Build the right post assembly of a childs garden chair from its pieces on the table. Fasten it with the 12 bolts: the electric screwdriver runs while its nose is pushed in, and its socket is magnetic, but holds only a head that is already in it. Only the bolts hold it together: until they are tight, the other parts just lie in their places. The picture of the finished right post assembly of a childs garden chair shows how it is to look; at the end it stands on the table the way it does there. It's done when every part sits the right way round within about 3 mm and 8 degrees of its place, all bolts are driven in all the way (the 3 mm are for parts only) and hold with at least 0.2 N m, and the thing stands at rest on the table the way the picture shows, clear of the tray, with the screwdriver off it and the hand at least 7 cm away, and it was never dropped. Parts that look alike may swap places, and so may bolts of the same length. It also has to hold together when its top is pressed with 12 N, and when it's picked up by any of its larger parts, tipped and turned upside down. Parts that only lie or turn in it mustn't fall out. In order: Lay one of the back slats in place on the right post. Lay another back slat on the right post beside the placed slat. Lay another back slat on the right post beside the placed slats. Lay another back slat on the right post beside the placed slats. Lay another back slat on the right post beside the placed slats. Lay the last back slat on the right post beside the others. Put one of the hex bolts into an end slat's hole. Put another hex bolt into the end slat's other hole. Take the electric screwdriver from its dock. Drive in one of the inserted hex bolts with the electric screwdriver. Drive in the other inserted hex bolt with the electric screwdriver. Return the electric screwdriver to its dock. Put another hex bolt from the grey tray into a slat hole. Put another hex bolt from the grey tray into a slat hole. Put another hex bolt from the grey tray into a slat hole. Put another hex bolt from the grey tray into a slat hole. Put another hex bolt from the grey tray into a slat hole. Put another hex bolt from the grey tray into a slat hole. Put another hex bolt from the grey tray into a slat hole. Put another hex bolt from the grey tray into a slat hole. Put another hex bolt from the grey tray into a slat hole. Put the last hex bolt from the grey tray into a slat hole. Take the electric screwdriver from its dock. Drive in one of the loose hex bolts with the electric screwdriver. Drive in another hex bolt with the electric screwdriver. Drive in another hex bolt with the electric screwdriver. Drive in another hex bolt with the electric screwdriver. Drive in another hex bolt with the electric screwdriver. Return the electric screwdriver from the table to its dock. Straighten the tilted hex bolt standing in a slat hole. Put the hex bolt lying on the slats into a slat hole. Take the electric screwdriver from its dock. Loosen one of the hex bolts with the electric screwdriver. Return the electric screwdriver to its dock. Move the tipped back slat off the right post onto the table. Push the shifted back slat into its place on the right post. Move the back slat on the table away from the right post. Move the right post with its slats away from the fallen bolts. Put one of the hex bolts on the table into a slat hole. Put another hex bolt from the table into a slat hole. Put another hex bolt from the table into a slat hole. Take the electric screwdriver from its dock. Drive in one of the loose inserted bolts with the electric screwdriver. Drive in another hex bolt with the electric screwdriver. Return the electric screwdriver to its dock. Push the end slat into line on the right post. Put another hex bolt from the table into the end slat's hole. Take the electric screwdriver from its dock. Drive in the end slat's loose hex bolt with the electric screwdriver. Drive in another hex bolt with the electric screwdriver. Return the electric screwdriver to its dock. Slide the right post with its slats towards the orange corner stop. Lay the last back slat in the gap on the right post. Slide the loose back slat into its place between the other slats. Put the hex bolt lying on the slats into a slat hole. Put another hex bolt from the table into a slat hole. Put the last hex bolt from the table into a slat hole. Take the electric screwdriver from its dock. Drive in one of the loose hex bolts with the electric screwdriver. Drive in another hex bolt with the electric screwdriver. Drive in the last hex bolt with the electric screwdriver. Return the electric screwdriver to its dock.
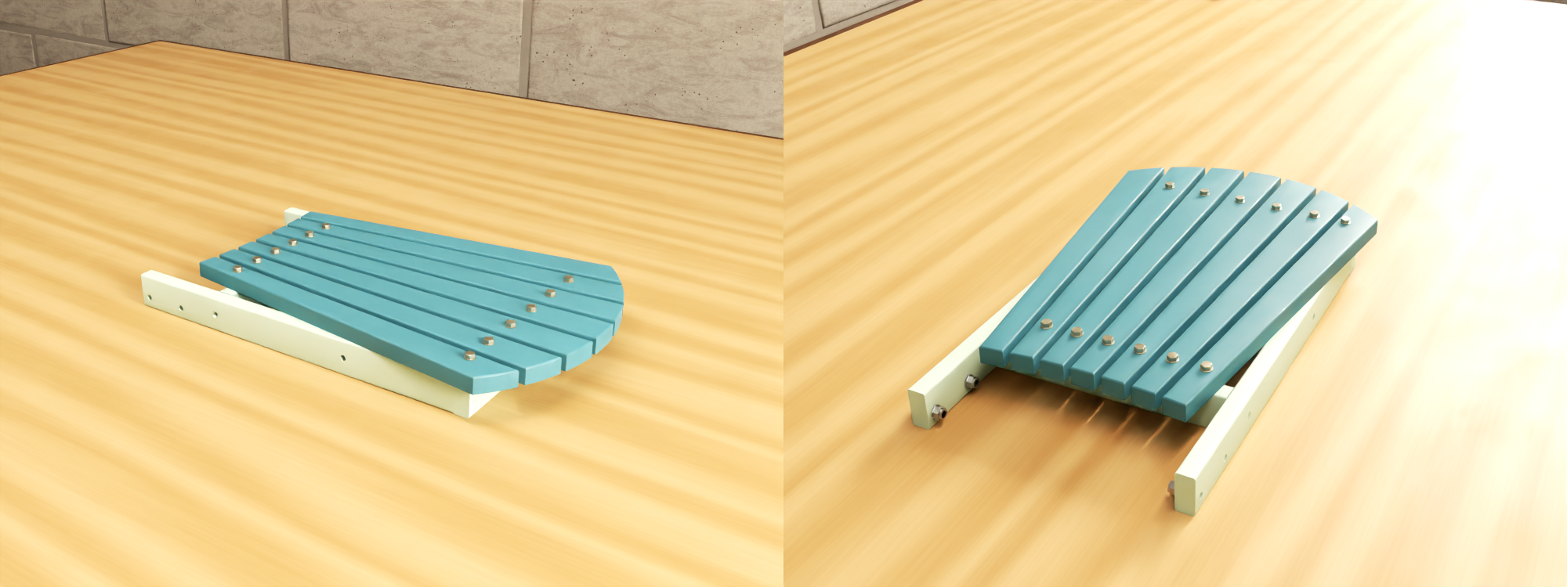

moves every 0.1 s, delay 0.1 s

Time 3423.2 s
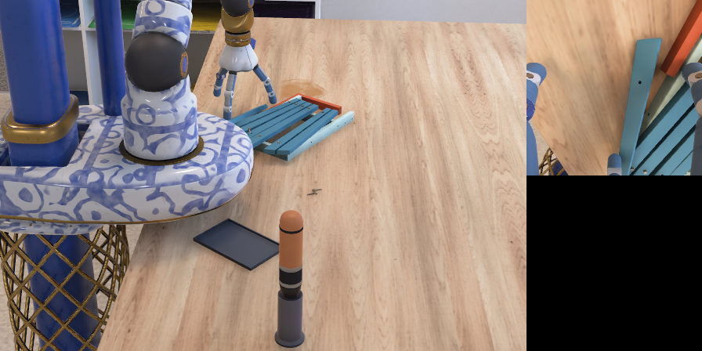C529 R486715730500600501567500426142t500418647i571541647m429541646e466590681

hold
hold
hold
hold
hold
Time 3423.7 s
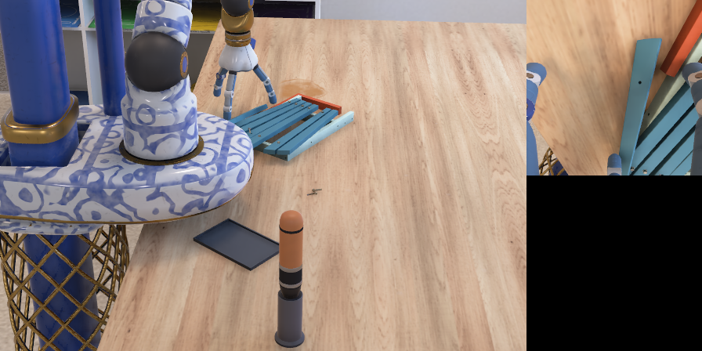C529 R486715730500600501567501426142t500418647i571541647m429541646e466590681

Rm501500500
hold
hold
hold
Rm500500501
